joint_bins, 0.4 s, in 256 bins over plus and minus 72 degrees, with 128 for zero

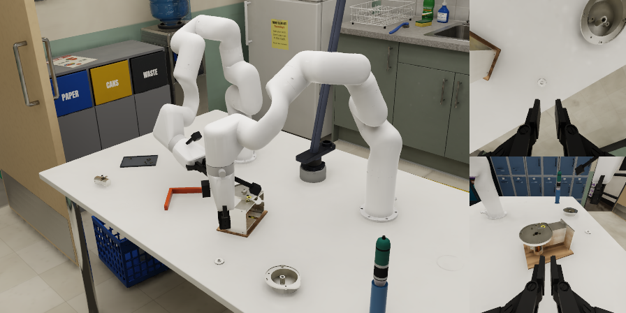R joints -13 8 10 146 79 75 -153, 404 -130 137, 0 95 -30, 100 0 1, 8. L joints 37 24 -24 99 11 60 153, 602 170 160, -1 0 -100, 59 81 0, 22. Camera 1446 1161 953, -61 -67 -42, -73 69 -5

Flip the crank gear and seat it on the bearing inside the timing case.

128 128 128 128 128 128 128 26 128 143 132 129 135 113 132 64
